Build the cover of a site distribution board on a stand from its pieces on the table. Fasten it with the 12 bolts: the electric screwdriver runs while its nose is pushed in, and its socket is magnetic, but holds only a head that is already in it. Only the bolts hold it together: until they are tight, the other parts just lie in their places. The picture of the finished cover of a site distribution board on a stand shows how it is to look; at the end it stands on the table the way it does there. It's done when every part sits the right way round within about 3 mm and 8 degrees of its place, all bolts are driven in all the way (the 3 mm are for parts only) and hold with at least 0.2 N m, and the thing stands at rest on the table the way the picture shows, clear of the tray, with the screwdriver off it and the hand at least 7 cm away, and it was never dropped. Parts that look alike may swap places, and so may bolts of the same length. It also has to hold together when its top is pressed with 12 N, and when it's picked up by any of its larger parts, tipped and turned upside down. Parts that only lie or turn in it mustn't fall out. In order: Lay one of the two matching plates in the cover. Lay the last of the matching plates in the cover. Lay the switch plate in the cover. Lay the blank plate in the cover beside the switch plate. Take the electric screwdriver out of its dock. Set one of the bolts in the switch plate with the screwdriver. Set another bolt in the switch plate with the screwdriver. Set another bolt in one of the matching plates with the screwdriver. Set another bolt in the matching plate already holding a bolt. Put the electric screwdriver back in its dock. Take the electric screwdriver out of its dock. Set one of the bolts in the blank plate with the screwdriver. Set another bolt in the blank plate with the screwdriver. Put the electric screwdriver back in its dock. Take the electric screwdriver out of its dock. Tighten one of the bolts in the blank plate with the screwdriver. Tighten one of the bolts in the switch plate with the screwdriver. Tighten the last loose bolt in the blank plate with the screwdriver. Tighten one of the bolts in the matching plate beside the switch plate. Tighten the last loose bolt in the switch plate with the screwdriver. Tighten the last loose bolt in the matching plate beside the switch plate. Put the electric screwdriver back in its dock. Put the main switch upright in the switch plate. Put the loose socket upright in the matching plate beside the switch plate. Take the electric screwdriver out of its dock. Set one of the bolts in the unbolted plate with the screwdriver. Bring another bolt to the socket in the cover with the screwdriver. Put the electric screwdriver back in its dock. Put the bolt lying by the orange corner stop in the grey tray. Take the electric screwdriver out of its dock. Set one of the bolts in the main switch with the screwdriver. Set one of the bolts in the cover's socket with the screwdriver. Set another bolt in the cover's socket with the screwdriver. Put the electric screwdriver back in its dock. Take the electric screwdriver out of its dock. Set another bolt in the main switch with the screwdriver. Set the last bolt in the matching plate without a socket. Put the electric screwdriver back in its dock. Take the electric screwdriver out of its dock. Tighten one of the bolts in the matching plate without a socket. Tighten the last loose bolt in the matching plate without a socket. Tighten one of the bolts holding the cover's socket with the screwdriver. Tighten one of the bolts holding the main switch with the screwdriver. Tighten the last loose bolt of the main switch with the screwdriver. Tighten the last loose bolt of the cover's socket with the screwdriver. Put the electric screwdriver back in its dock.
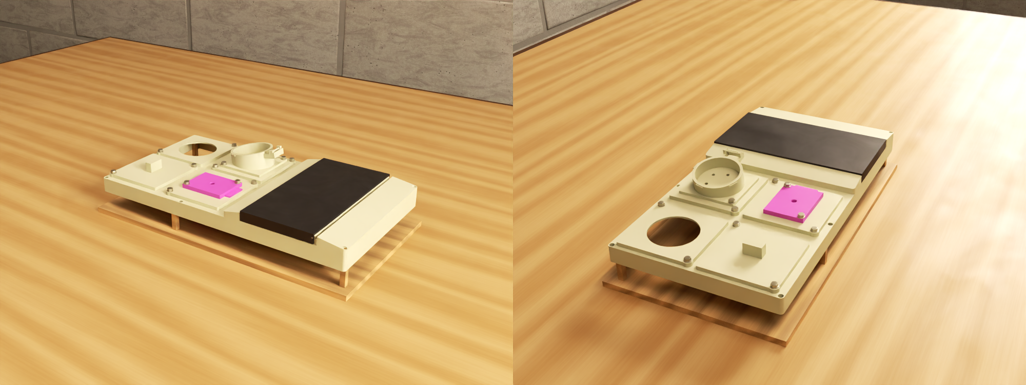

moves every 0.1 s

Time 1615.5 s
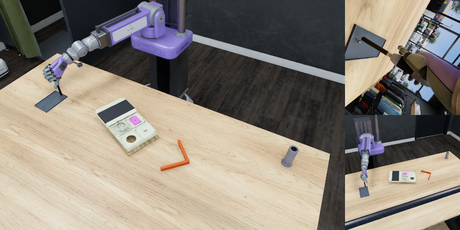C545 R334718537405532499506515401000t565596579i521546588m505538583r489535578l472541574e397694583

R489503503
R492502502i500498496
R495501502
R499502501
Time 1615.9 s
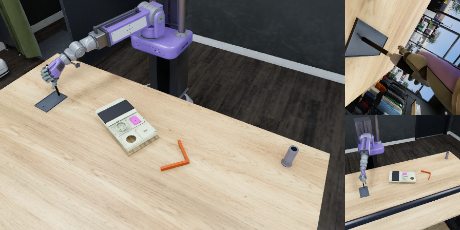C545 R331720537405532499507515401000t565596579i521545588m505538583r489535578l472541574e393695583

R501502501m500499495
R501501501
R501500501
hold
hold
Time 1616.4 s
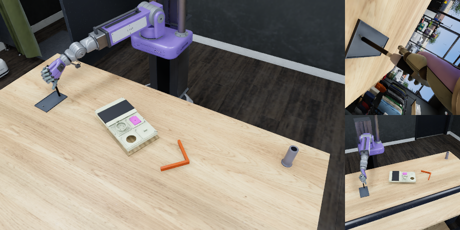C545 R332721537405532499507515401000t565596579i521545588m505537583r489535578l472541574e394696583

R500500500l500499498
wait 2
Rm500499495
R501500501500502500500
R502501504500508499500
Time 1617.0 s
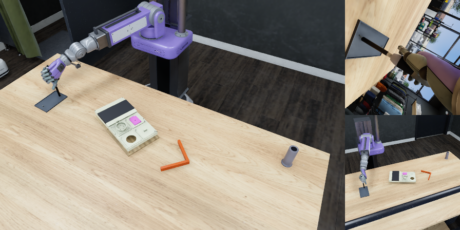C545 R332721538406533501504515401000t565596579i521545588m505537583r489535578l472541574e394696583

R503501506500514500500
R503500506500517500500
R504500505500517501500
R504499506500517501500
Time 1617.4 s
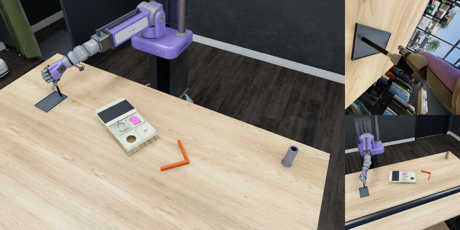C545 R333721541408533523481515403000t565596579i521545588m505537583r489535578l472541574e398696577

R505499506500517501500i500498496
R505500506500517501500
R505500506500517500500
R506500505500517500500
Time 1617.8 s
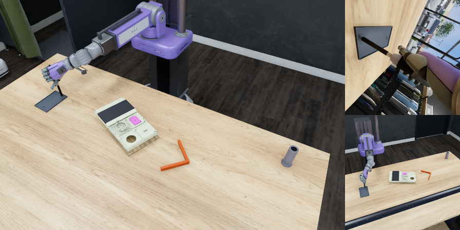C545 R335721544417533544458515410000t565596579i521545588m505537583r489535578l472541574e402696569

R506500505501517501500r500499496
R506499505501517501500m500499495
R506499505500515500500
R507499503500509500500
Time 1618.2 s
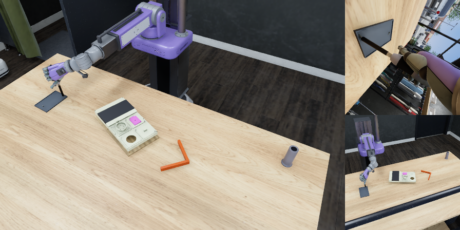C545 R339721546428533561440515421000t565596579i521545587m505537583r489534578l472541574e404696560

R506499502
R505499502
R504499502
R504499501
